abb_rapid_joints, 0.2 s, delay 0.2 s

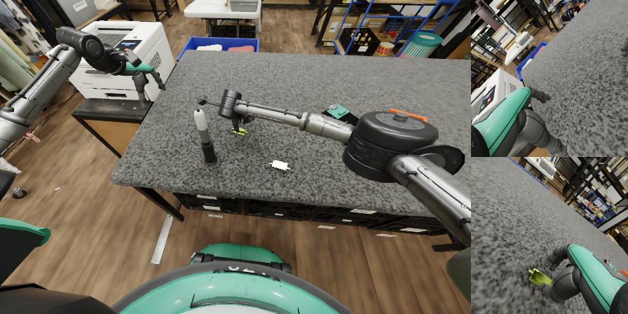R joints 79 5 -91 68 32 -77 90, 602 47 36, 5 -2 -100, 96 -28 5, 32, tips 15 23 125, 24 70 125, 6 70 125, -10 40 66, -21 39 60. L joints 50 57 -30 92 60 -70 8, 595 348 162, 0 0 -100, -98 18 0, 95, tips 15 9 124, 23 -101 126, 6 -103 125, -10 -40 66, -21 -39 60. Torso joints 231. Base. Camera 136 8 509, 55 7 -83, 10 -99 -1
T_ROB_R: MoveAbsJ [78.6,4.8,-91.3,68.3,32.0,-77.0,89.8], vmax, fine, tool0;
T_ROB_R: g_MoveTo 32.2;
T_ROB_R: Set_thumb [15.3,23.2,124.5];
T_ROB_R: Set_index [24.1,70.4,125.1];
T_ROB_R: Set_middle [6.2,70.4,125.4];
T_ROB_R: Set_ring [-9.7,40.0,65.9];
T_ROB_R: Set_little [-21.2,39.2,59.6];
T_ROB_L: MoveAbsJ [49.9,56.5,-29.8,92.1,60.1,-70.2,8.1], vmax, fine, tool0;
T_ROB_L: g_MoveTo 95.2;
T_ROB_L: Set_thumb [15.0,8.7,124.1];
T_ROB_L: Set_index [23.3,-100.5,126.0];
T_ROB_L: Set_middle [6.2,-102.5,125.2];
T_ROB_L: Set_ring [-9.7,-40.2,66.0];
T_ROB_L: Set_little [-21.3,-39.3,59.6];
Set_torso [231.0];
Set_base [0.0,0.0,0.0];

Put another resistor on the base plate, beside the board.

T_ROB_R: MoveAbsJ [77.1,4.5,-91.9,67.2,30.7,-75.7,90.4], vmax, fine, tool0;
T_ROB_R: g_MoveTo 32.5;
T_ROB_R: Set_thumb [15.4,23.0,124.6];
T_ROB_R: Set_index [24.1,70.6,125.1];
T_ROB_R: Set_middle [6.2,70.6,125.7];
T_ROB_R: Set_ring [-9.7,40.0,66.2];
T_ROB_R: Set_little [-20.4,39.6,59.1];
T_ROB_L: g_MoveTo 95.3;
T_ROB_L: Set_thumb [15.1,8.2,124.4];
T_ROB_L: Set_index [23.4,-101.6,125.9];
T_ROB_L: Set_middle [6.2,-101.7,126.0];
T_ROB_L: Set_ring [-9.8,-40.3,65.7];
T_ROB_L: Set_little [-21.2,-39.3,59.1];
